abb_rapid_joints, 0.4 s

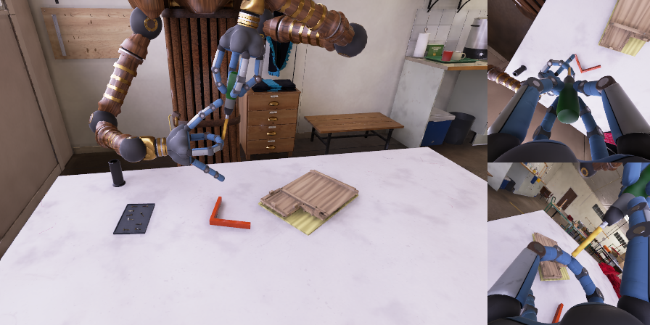R joints 66 34 -88 102 119 -62 12, 597 1 226, 0 100 1, 100 0 1, 0, tips 0 -7 163, 133 0 168, 1 8 163, -139 0 164. L joints 35 84 -69 113 95 -98 -10, 598 33 397, 1 -24 -97, -3 97 -24, 30, tips 0 26 178, 25 1 178, 1 -24 178, -24 0 178. Torso joints 332. Base. Camera 1467 -108 629, -86 18 -48, 19 98 1
T_ROB_R: MoveAbsJ [66.5,33.8,-87.5,101.9,119.1,-62.0,11.9], vmax, fine, tool0;
T_ROB_R: g_MoveTo 0.0;
T_ROB_R: Set_thumb [0.0,-7.2,162.7];
T_ROB_R: Set_index [133.2,-0.3,167.6];
T_ROB_R: Set_middle [1.2,7.8,162.7];
T_ROB_R: Set_ring [-138.7,-0.1,164.0];
T_ROB_L: MoveAbsJ [35.0,84.4,-69.0,113.2,95.4,-97.9,-9.7], vmax, fine, tool0;
T_ROB_L: g_MoveTo 29.6;
T_ROB_L: Set_thumb [0.0,25.5,177.8];
T_ROB_L: Set_index [25.4,0.6,178.3];
T_ROB_L: Set_middle [0.8,-23.7,177.7];
T_ROB_L: Set_ring [-23.6,0.5,177.6];
Set_torso [332.5];
Set_base [0.0,0.0,0.0];

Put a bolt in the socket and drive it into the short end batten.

T_ROB_R: MoveAbsJ [66.6,33.6,-87.6,101.5,119.0,-62.3,11.5], vmax, fine, tool0;
T_ROB_R: Set_thumb [0.0,-6.0,161.5];
T_ROB_R: Set_index [132.8,-0.2,167.8];
T_ROB_R: Set_middle [0.9,4.8,160.7];
T_ROB_R: Set_ring [-138.8,-0.1,164.0];
T_ROB_L: MoveAbsJ [35.1,84.5,-68.9,113.3,95.4,-98.0,-9.7], vmax, fine, tool0;
T_ROB_L: g_MoveTo 14.4;
T_ROB_L: Set_thumb [4.0,-3.5,159.9];
T_ROB_L: Set_index [-16.6,0.6,148.8];
T_ROB_L: Set_middle [1.1,14.1,151.1];
T_ROB_L: Set_ring [6.3,-0.3,158.7];
Set_base [0.0,0.1,0.0];
